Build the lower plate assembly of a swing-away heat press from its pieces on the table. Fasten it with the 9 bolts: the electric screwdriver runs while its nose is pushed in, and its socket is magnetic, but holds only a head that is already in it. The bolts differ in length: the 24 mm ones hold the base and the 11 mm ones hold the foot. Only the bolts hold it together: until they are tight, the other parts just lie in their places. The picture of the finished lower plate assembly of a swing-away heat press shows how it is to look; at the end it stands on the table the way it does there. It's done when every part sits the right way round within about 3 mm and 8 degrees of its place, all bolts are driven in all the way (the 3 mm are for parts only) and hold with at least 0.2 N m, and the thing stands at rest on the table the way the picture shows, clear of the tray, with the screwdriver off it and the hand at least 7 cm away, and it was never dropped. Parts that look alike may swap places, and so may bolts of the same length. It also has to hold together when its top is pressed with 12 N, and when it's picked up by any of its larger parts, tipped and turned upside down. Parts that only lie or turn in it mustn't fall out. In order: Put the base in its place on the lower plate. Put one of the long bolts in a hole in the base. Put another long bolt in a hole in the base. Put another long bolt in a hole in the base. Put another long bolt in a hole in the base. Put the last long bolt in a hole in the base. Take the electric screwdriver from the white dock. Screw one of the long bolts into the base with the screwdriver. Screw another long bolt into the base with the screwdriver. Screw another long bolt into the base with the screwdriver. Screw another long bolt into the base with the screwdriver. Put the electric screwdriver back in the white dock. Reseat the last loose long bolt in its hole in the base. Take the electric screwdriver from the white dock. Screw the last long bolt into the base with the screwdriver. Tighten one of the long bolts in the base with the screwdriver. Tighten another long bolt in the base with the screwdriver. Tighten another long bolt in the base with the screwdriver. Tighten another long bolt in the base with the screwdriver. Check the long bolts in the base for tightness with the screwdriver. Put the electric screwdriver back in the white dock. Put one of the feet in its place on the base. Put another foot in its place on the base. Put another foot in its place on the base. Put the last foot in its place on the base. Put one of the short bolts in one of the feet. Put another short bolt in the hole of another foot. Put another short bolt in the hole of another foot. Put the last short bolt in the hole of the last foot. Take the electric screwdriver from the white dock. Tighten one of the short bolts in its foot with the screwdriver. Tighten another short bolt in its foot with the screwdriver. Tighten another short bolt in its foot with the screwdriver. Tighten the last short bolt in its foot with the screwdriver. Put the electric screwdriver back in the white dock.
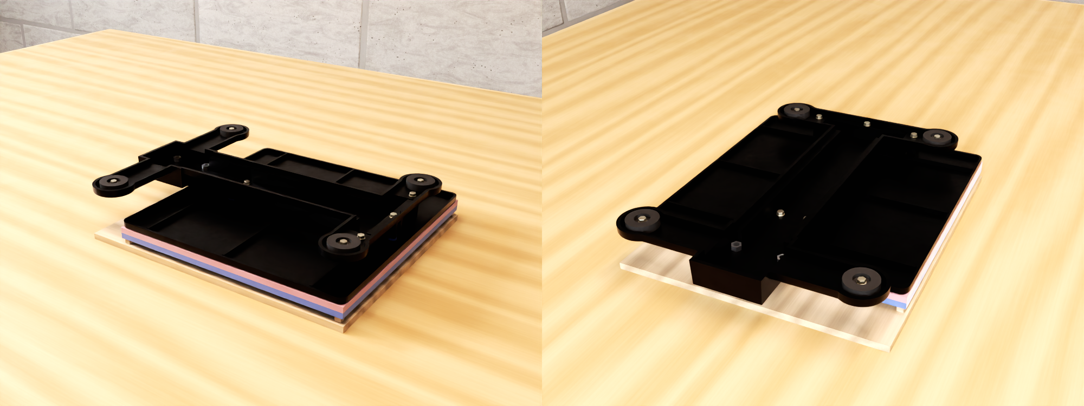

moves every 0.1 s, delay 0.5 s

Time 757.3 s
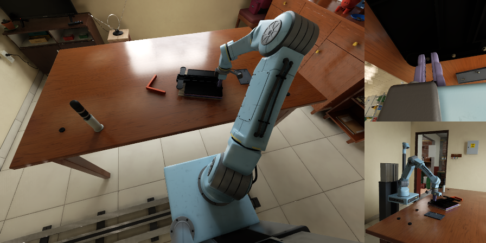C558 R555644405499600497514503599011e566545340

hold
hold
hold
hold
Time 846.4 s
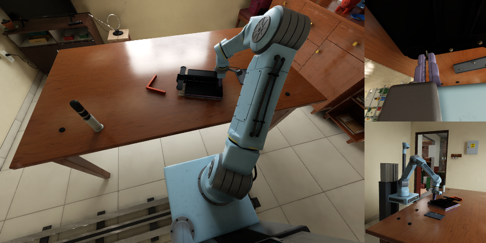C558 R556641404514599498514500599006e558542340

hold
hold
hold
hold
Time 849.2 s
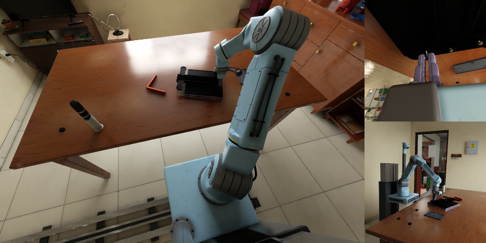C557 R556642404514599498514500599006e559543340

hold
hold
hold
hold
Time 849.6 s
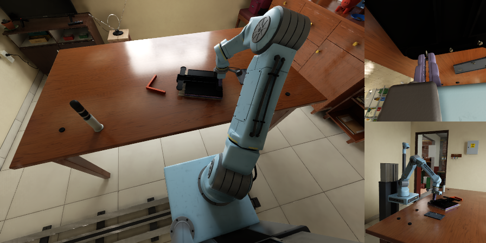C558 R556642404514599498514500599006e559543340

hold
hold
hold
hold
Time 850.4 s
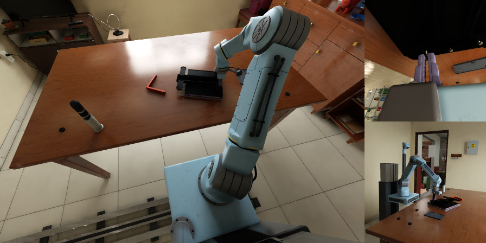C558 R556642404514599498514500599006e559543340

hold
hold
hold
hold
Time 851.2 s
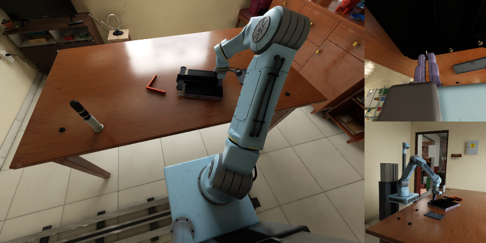C557 R556642404514599498514500599006e559543340

hold
hold
hold
hold
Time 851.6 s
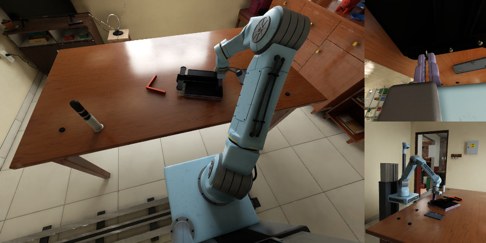C557 R556642404514599498514500599006e559543340

hold
hold
R499502500
R499502501500496500500
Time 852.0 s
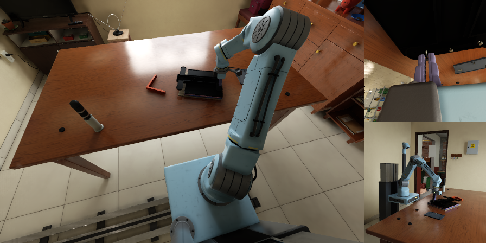C558 R556642404514599498514500599006e559543340

R500502501500488500500e505503498
R500502500500484500500
R500500500500487500500
hold
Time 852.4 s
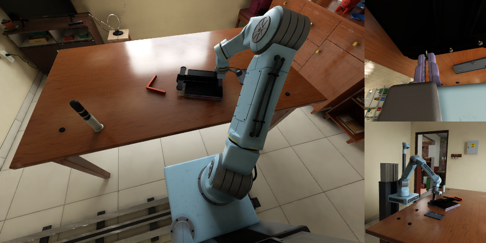C557 R556642404514599498514500599006e559543340

R500500500500502501500
R500500500500509501500
R500500500500515500500
R500500500500519500500
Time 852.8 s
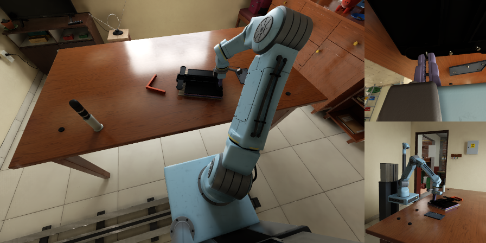C558 R556641404515599500496500600006e560542339

R500500500500520500500
R500500500500517500500
R499500499500512500500
hold
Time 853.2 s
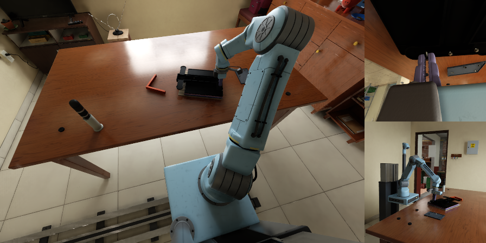C558 R556641404514599499504500600006e559542340

R499500499500498500500
R499500499500491500500
R499500499500485500500
R499500499499481500500
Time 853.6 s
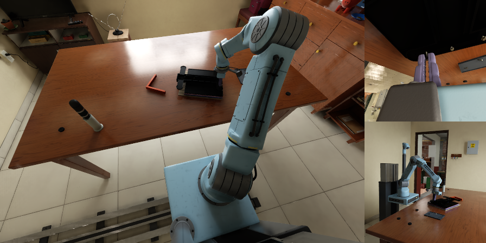C558 R556641404513599495532500595006e558543341

R499500499499479500500
R499500499500482501500
R499500500500487501500
hold
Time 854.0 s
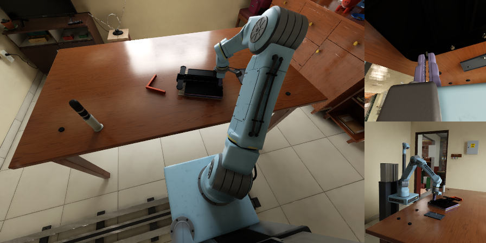C558 R556641404514599497521500598006e558542340

R498501501500501501500
R498501501500509501500
R498500501500515500500
R499500501500512500500
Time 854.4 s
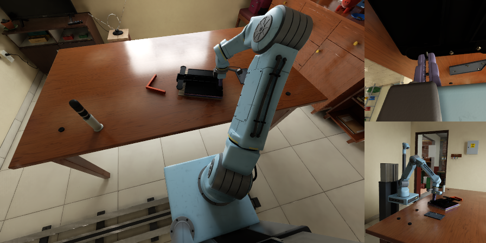C558 R556641404515599501497500600006e560542339

R499500501500501501500
hold
R499500500501502500500
R499500501501505500500
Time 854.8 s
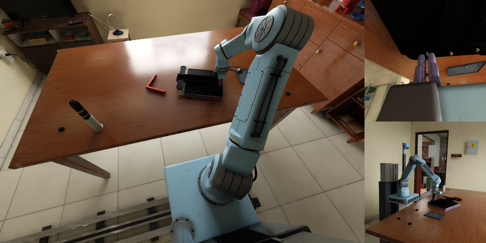C558 R556641404515599498508500600006e559542340

hold
hold
hold
hold
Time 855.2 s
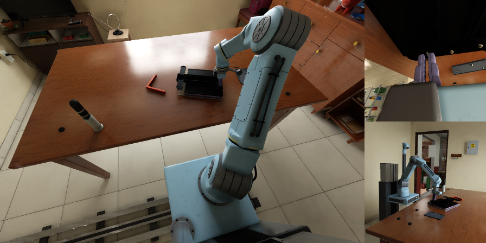C558 R556641404515599498511500599006e558542340

hold
hold
hold
hold
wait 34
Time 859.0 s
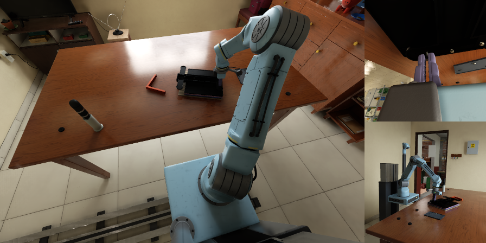C558 R556641404514599498514500599006e558542340

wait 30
R499501500500500500500
hold
R499502500500500500500
R500503500500500499500
R500503500
R500502500500500499500
R500502500500500499500
R500502501
R500502500500500499500
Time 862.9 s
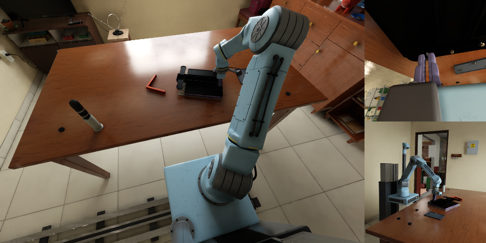C558 R556642404516599498514500599006e558543340

hold
hold
hold
hold
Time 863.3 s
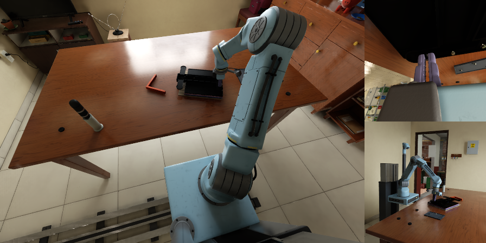C558 R556643404517599498514500599006e557543341

hold
hold
hold
hold
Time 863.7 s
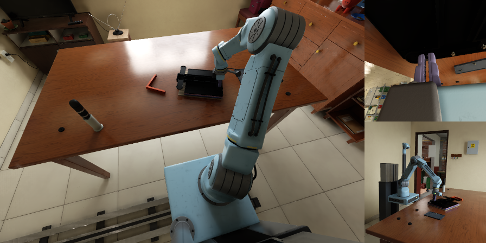C558 R556643404517598498514500599006e557543341

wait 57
R500501500
R500503500e503504501
R500503500
hold
hold
hold
hold
hold
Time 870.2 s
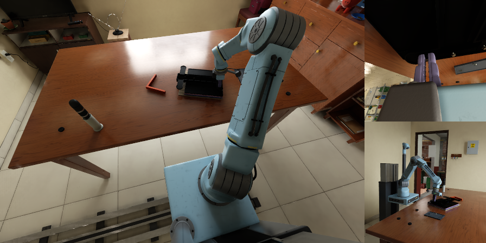C558 R556643404518598498514500599006e557543341

hold
hold
hold
hold
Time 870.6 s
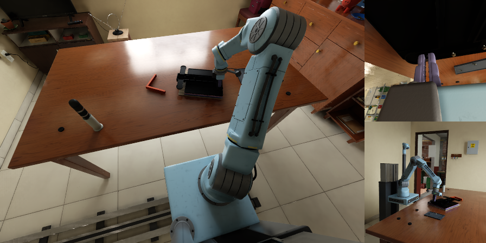C558 R556643404518598498514500599006e557543341

hold
hold
hold
hold
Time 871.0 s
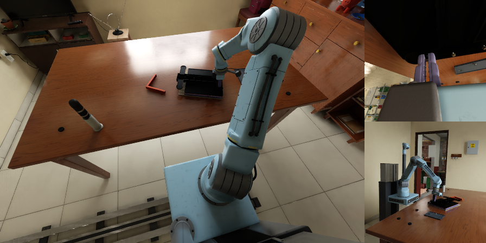C558 R556643404518598498514500599006e557543341

hold
hold
hold
hold
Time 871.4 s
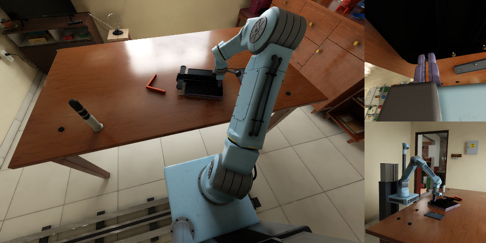C558 R556643404518598498514500599006e557543341

hold
hold
hold
hold
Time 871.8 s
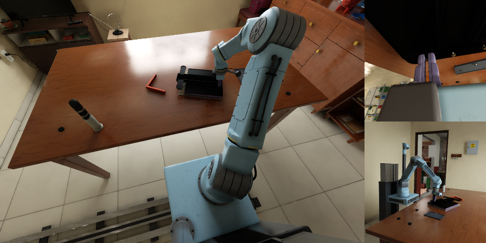C558 R556643404518598498514500599006e557543341

hold
hold
hold
hold
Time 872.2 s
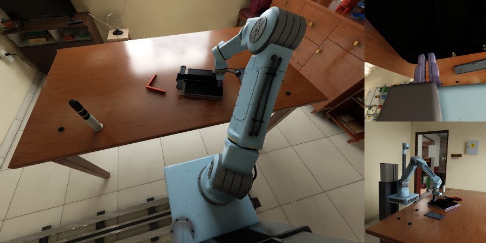C558 R556643404518598498514500599006e557543341

hold
hold
hold
hold
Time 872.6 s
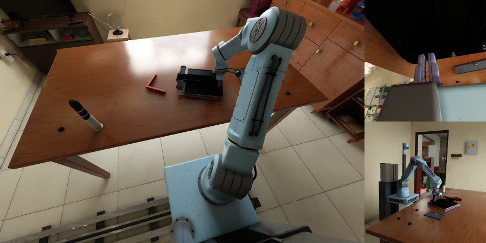C557 R556643404518598498514500599006e557543341

hold
hold
hold
hold
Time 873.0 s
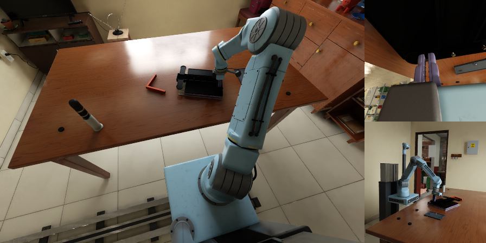C558 R556643404517598498514500599006e557543341

hold
hold
hold
hold
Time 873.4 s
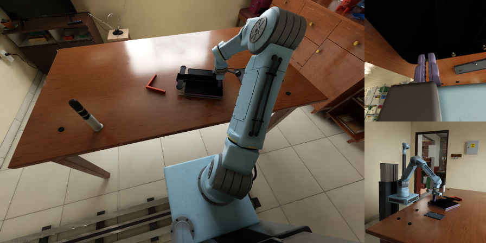C557 R556643404517598498514500599006e557543341

hold
hold
hold
hold
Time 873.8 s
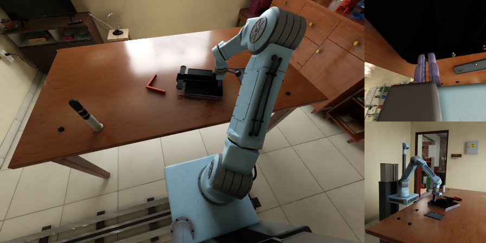C557 R556643404518598498514500599006e557543341

hold
hold
hold
hold
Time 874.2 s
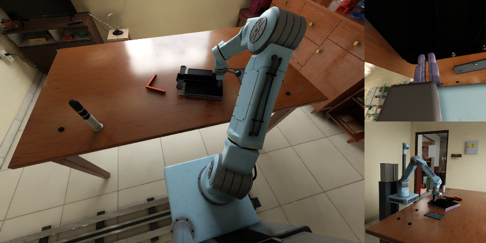C558 R556643404518598498514500599006e557543341

hold
hold
hold
hold
